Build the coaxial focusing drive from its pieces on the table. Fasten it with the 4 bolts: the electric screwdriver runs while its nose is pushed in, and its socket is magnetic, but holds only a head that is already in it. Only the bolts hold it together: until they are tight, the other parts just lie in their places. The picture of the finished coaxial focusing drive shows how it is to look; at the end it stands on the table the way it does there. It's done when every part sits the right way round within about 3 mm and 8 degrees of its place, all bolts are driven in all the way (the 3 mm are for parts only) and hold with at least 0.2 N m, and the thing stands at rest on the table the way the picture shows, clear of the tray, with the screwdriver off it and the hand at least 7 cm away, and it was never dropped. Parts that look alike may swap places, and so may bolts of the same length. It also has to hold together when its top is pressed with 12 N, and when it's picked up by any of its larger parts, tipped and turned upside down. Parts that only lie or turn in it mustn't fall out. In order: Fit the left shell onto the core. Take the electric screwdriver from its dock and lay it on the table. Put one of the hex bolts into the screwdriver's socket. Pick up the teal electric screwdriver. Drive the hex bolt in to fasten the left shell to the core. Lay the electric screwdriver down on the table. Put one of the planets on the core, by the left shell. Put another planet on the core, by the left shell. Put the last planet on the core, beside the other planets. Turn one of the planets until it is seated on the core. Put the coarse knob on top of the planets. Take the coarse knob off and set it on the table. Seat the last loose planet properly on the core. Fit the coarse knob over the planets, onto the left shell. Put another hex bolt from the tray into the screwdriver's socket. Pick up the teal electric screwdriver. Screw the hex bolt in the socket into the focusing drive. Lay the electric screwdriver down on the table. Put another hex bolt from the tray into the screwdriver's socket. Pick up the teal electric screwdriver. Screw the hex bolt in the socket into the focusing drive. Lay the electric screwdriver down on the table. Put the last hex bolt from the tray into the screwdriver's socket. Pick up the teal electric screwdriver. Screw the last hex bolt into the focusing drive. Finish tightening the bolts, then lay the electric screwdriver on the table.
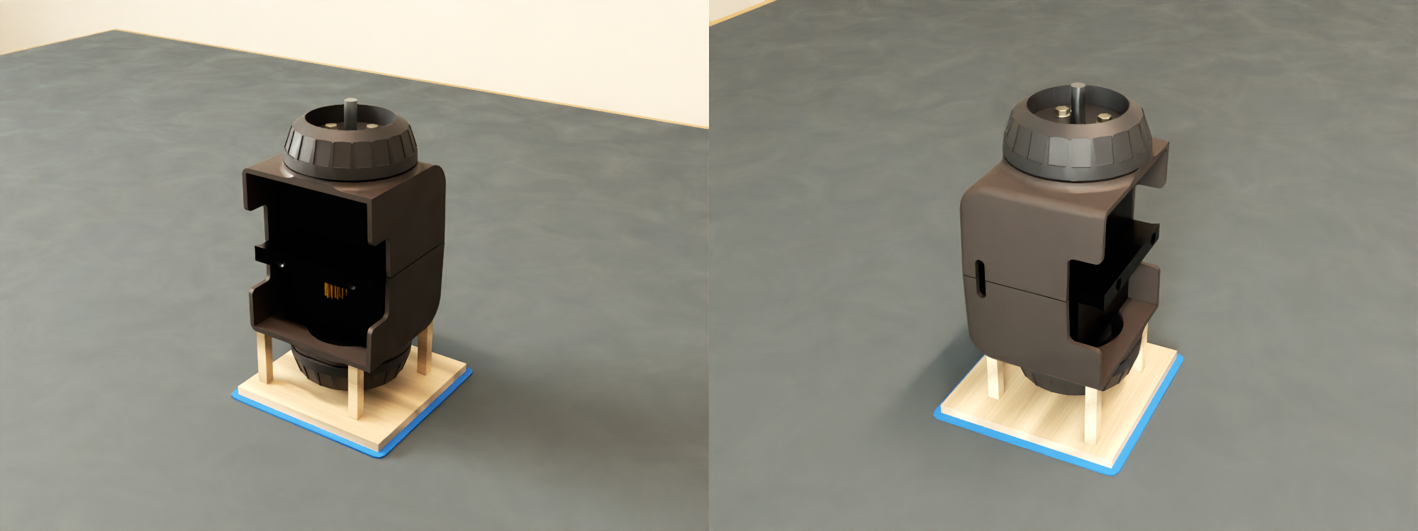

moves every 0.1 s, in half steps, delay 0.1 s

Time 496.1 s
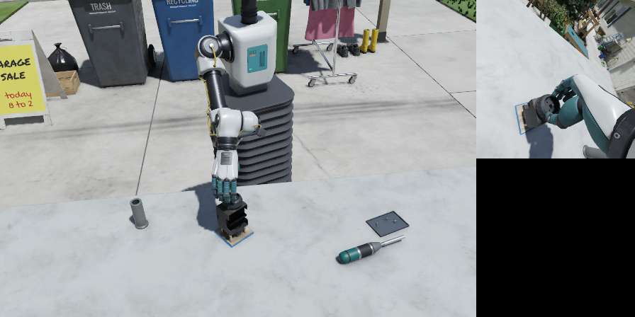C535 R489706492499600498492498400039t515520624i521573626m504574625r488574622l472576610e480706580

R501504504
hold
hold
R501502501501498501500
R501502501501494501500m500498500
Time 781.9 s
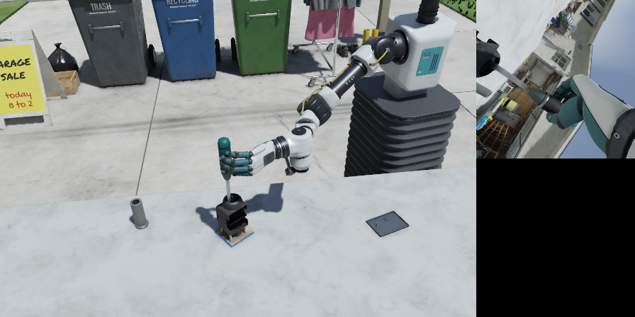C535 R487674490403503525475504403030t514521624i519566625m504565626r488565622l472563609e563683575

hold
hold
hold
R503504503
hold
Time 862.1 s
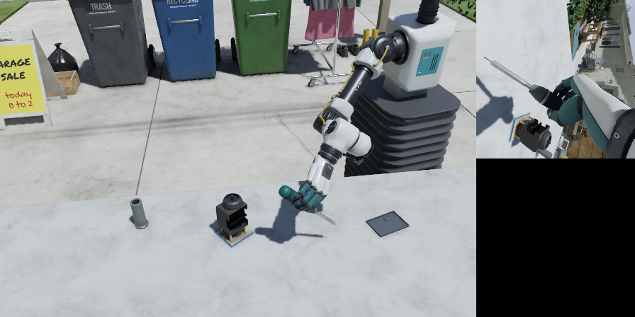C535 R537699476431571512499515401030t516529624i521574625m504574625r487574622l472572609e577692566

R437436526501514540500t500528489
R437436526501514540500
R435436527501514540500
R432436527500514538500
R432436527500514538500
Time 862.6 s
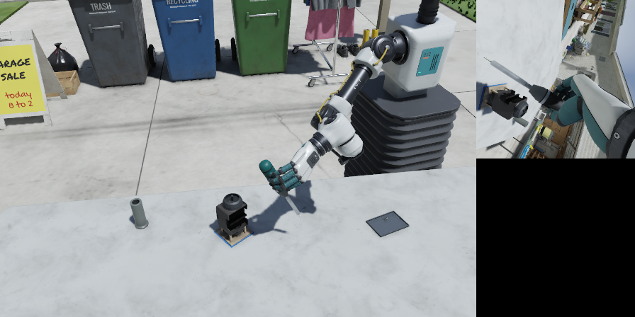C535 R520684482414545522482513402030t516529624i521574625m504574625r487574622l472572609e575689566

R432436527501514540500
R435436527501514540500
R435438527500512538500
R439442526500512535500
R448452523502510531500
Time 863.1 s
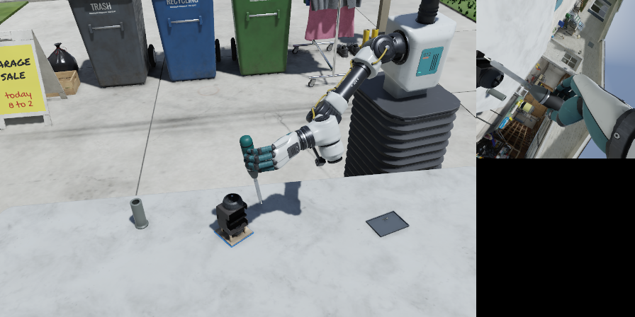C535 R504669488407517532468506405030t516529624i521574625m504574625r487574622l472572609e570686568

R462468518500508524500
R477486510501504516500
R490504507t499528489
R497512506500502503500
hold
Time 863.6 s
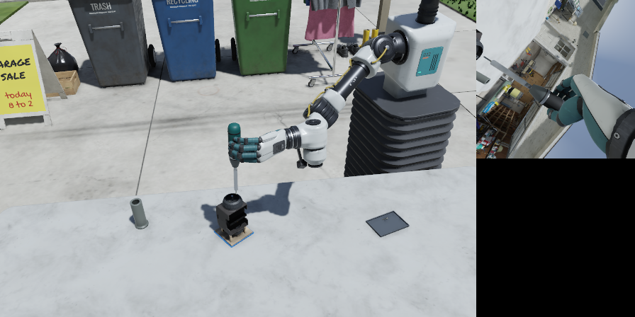C535 R494663492407500538462501407030t516529624i521574625m504574625r487574622l472572609e568684568

R501498504499500501500
hold
R503494503
hold
hold
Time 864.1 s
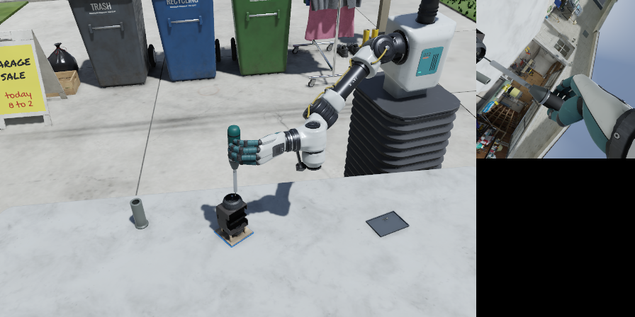C535 R494665492407500538462500407030t516529623i521574625m504574625r487574622l472572609e568684569

Rm501494498
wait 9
Rm500494499
hold
hold
Rr501496500
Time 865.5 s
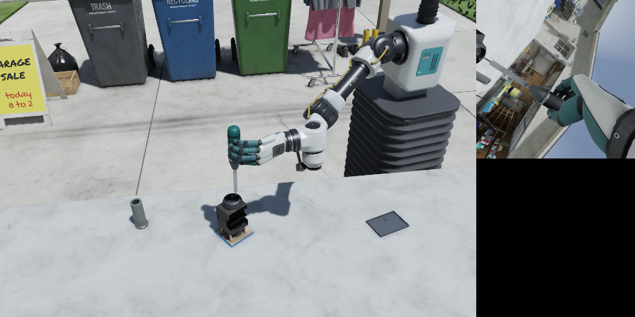C535 R494665492407500538462500407030t516529623i521574625m504574625r487574622l472572609e568684569

hold
Ri499479494
Rr500495499
hold
hold
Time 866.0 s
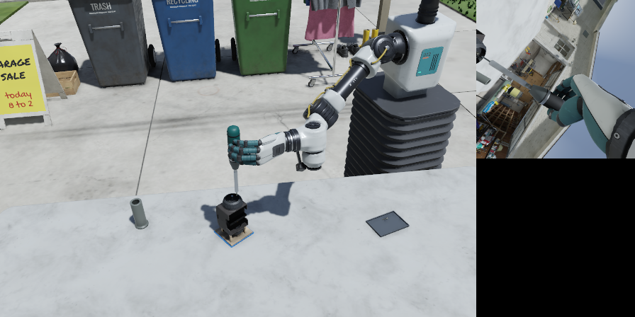C535 R494665492407500538462500407030t515529623i520574625m504575625r488574622l472572609e568684569

hold
hold
hold
hold
hold
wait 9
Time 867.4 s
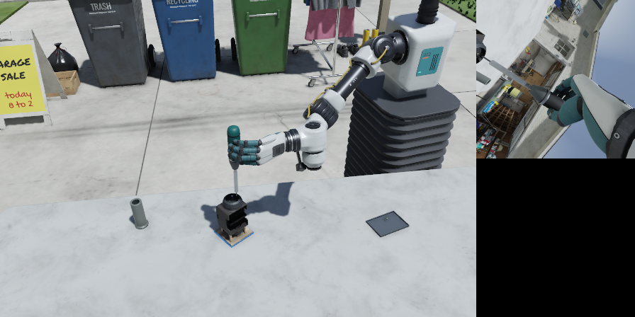C535 R494665492407500538462500407030t515529623i520574625m504574625r488574622l472572609e568684569

hold
hold
hold
hold
hold
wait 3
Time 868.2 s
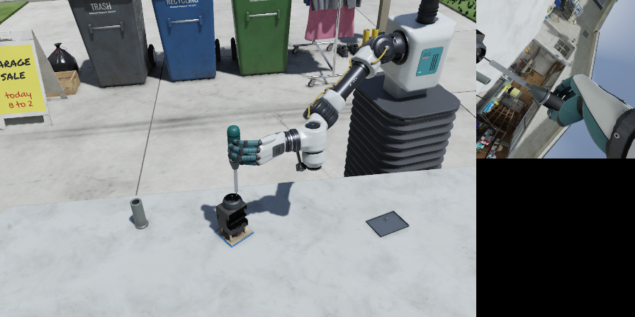C535 R494665492407500538462500407030t515529623i520574625m504574625r488574622l472572609e568684569

R498494504500500497500
R491496502502500493500
R489502502
R494512503502500496500
R498518504i500479494
R501518504
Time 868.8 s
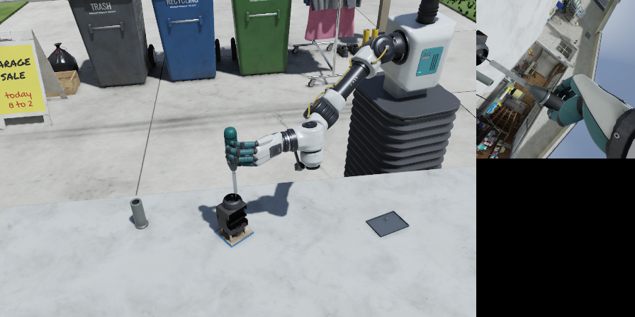C535 R492667492408503538462502408030t515529623i520574625m504574625r488574622l472572609e569684568

R501510504
hold
hold
hold
hold
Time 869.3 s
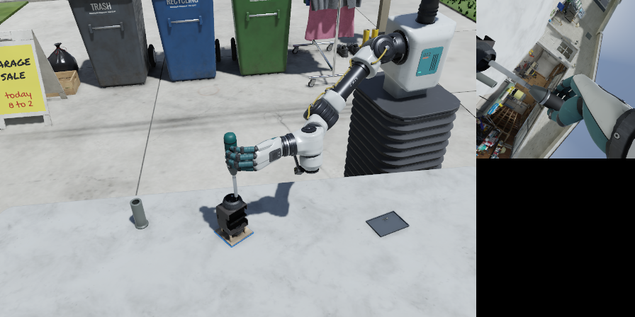C535 R492670492408503538462503408030t515529623i521574625m504574625r488574622l472572609e569685569

hold
hold
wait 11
Rt501528488
hold
Rt501528489
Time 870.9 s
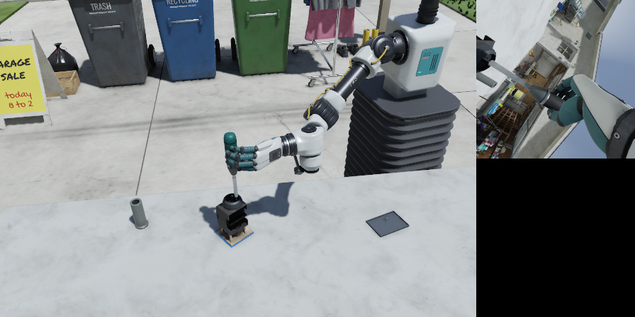C535 R492670492408503538462503408030t515529623i521574625m504574625r488574622l472572609e569684569

hold
hold
hold
Rm500494498
hold
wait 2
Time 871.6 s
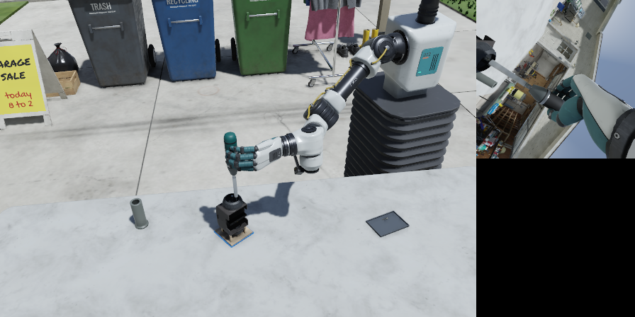C535 R492670492408503538462503408030t516529623i521574625m504574625r488574622l472572609e569684569

hold
hold
hold
hold
hold
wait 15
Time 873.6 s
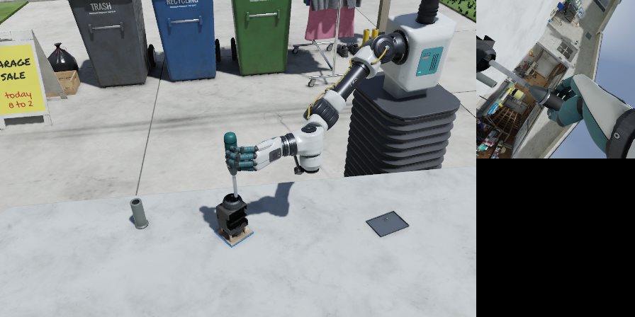C535 R492670492408503538462503408030t516529623i521574625m504574625r488574622l472572609e569684569

hold
hold
hold
hold
hold
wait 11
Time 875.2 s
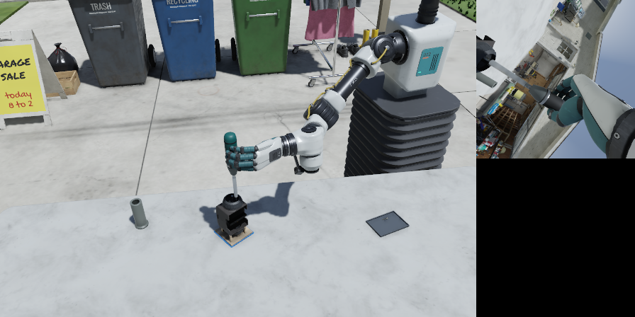C535 R492670492408503538462503408030t516529623i521574625m504574625r488574622l472572609e569684569

hold
hold
hold
Rt500528489
hold
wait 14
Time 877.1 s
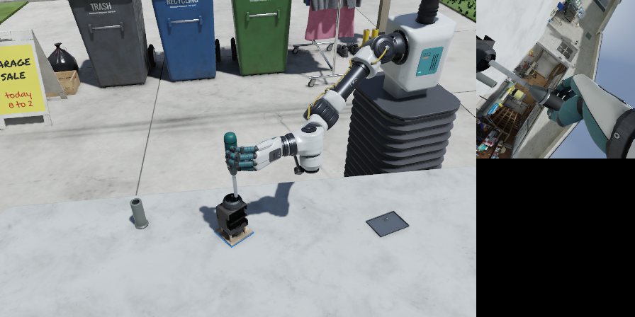C535 R492670492408503538462503408030t516529623i521573625m504574625r488574622l472572609e569684569

hold
hold
hold
hold
hold
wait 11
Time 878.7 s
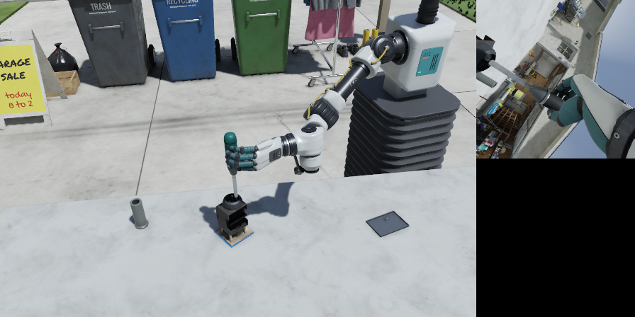C535 R492670492408503538462503408030t516529623i521573625m504574625r488574622l472572609e569684569

hold
hold
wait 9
R501494504
R500496503
hold
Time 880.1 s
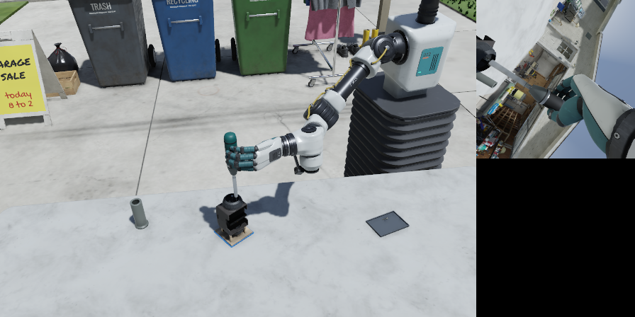C535 R492670492408503538462503407030t516529623i521573625m504574625r488574622l472572609e569684569

R501498504
hold
R503498506
hold
hold
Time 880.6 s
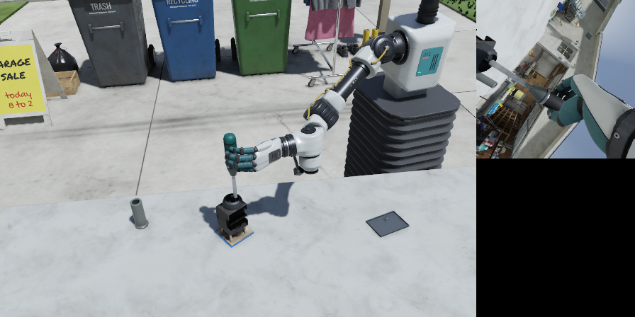C535 R492671492408503538462503407030t516529623i521574625m504574625r488574622l472572609e569685569

R503496503
R503498503
hold
R501496504r501496500
hold
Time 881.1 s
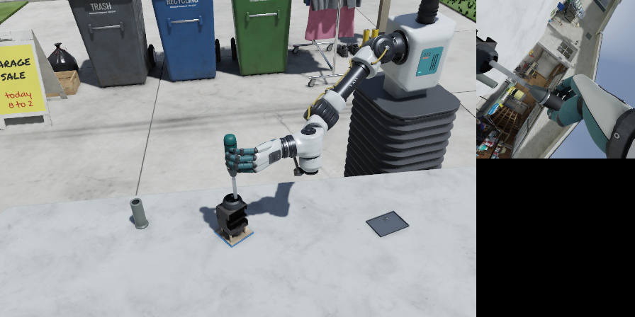C535 R492671491408503538462503407030t516529623i521573625m504574625r488574622l472572609e569685569

hold
Rr500495499
hold
Rt501528489
hold
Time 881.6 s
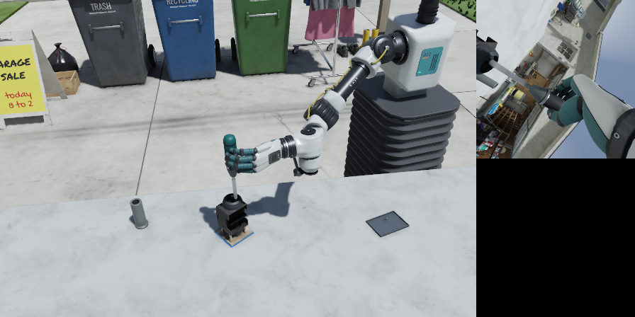C535 R492672492408503538462503407030t516529623i521573625m504574625r488574622l472572609e569685569

hold
Rm500495499
hold
hold
hold
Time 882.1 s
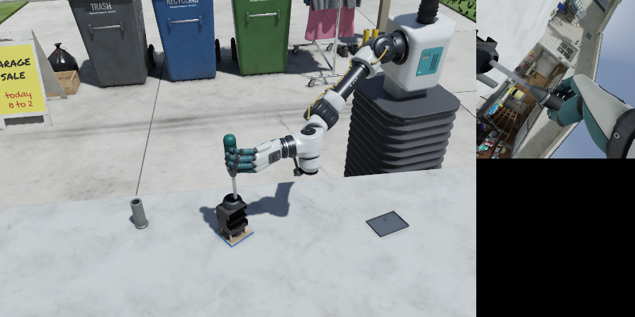C535 R492672492408503538462503408030t516529623i521574625m504574625r488574622l472572609e569685569

hold
hold
hold
hold
hold
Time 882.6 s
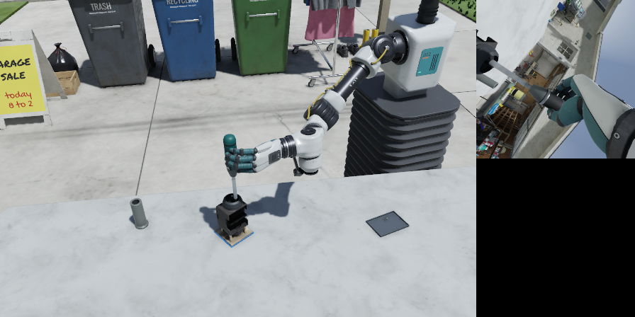C535 R492671492408503538462503408030t516529623i521574625m504574625r488574622l472572609e569685569

hold
hold
hold
Rt500528489
hold
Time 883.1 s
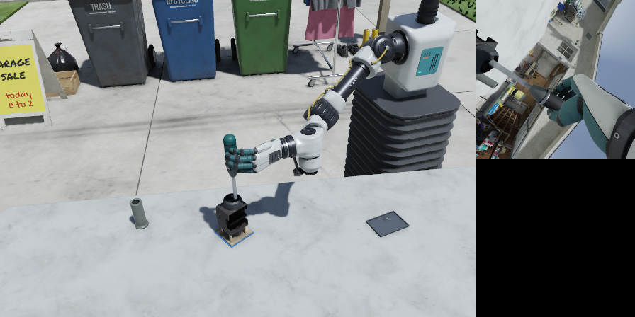C535 R492672492408503538462503408030t516529623i521574625m504574625r488574622l472572609e569685569

hold
hold
hold
hold
hold
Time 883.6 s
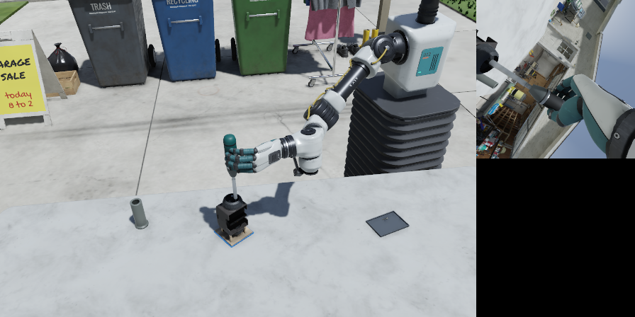C535 R492672492408503538462503407030t516529623i521574625m504574625r488574622l472572609e569685569

hold
hold
hold
hold
hold
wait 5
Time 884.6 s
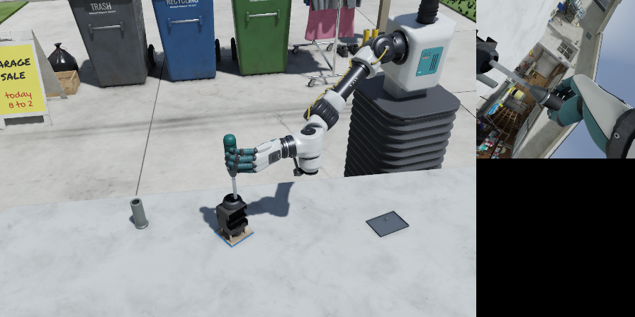C535 R492672492408503538462503408030t516529623i521574625m504574625r488574622l472572609e569685569

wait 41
Rt500527489
hold
hold
hold
hold
hold
hold
R504496504
hold
R503498503
R501498504
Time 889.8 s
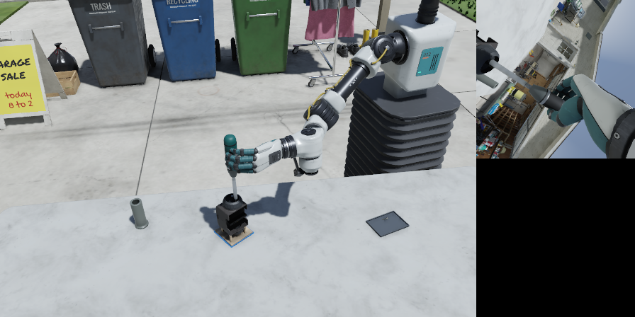C535 R492672492408503538462503408030t516529623i521573625m504574625r488574622l472572609e569685569

R501498504
R503498506
R503498503
R503498503
R503498503
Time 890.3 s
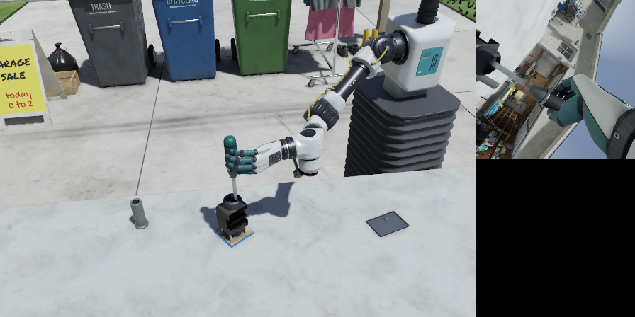C535 R492673492408503538462502407030t516529623i521573625m504574625r488574622l472572609e569685569

hold
R501500504
R501502504r500495499
hold
hold
R503500503
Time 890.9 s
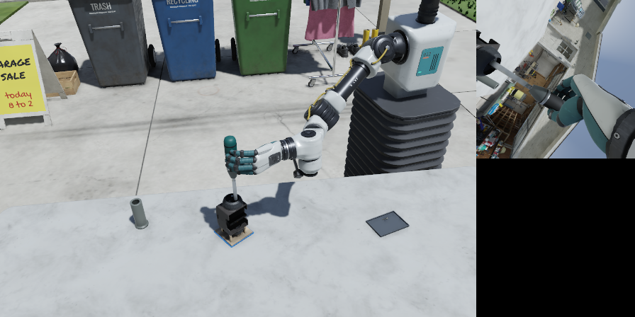C535 R492673492408503538462502407030t515529623i521573625m504574625r487574622l472572609e569686569

hold
hold
R501500504t502527490
hold
R501502504
hold
hold
R503502503
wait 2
R503502503
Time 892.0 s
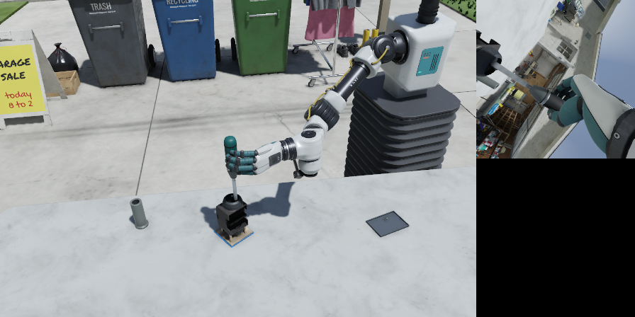C535 R492674492408503538462502407030t515529623i521573625m504574625r487574622l472572609e569686569

hold
R503504503
hold
Rt502528489
hold
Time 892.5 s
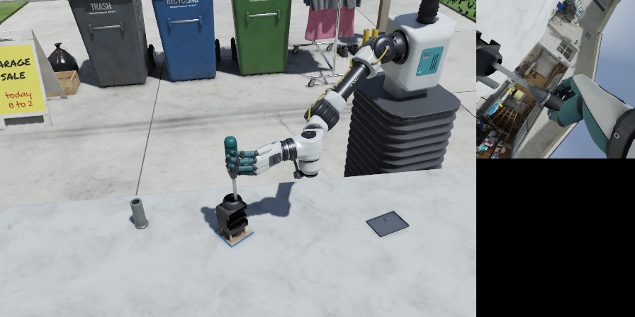C535 R492674492407503538462502407030t515529623i521573625m504574625r487574622l472572609e569686569

hold
Ri500479494
R501504504
hold
hold
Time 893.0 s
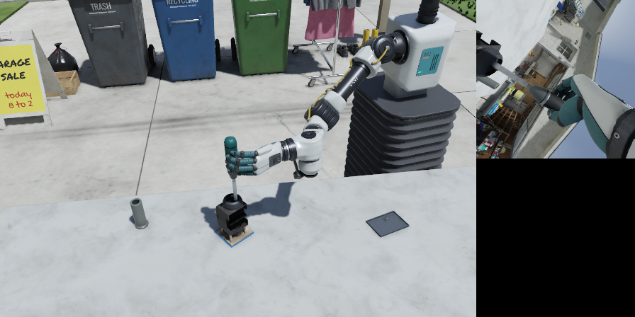C535 R492674492407503538462502407030t515529623i521573625m504574625r487573622l472572609e569686569

hold
R501504501
hold
hold
Rt503528489
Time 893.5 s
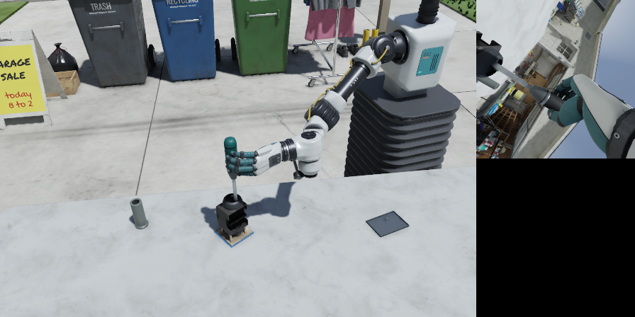C535 R492674492407503538462502407030t515529623i521573625m504574625r487574622l472572609e569686569

hold
R503504503
hold
hold
R501504504
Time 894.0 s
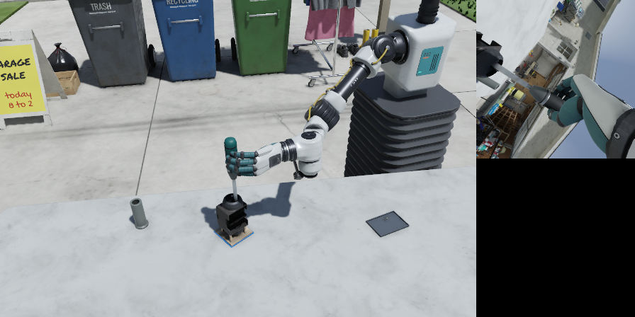C535 R492674492407503538462502407030t515529623i521573625m504574625r487574622l472572609e569686569

hold
R501504504
hold
R503504503
hold
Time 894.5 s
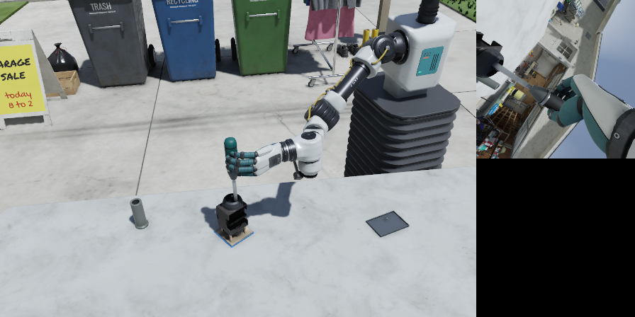C535 R492675492407503538462502407030t515529623i521573625m504574625r487574622l472572609e569686569

hold
hold
R500504503
Rt504528489
R503504503
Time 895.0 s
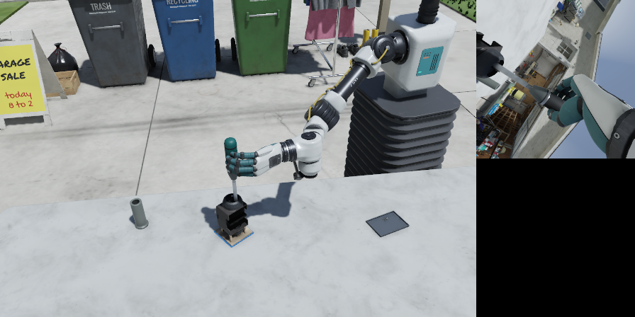C535 R492675492407503538462502407030t515529623i521573625m504574625r487574622l472572609e569686569

R503504503
hold
hold
R503504503
R503506503
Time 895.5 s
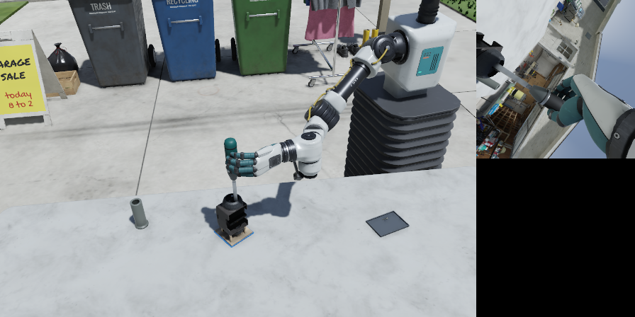C535 R492675492407503538462502407030t515529623i521573625m504574625r487573622l472572609e569686569

hold
hold
hold
hold
R503506503
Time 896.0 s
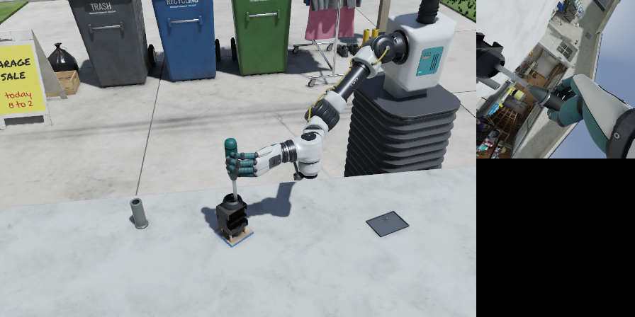C535 R492675492407503538462502407030t515529623i521573625m504574625r487573622l472572609e569686569

hold
R501506501
hold
Rt504530488r500497500
Rt505522491i499484495m500493499r500496499l500498500
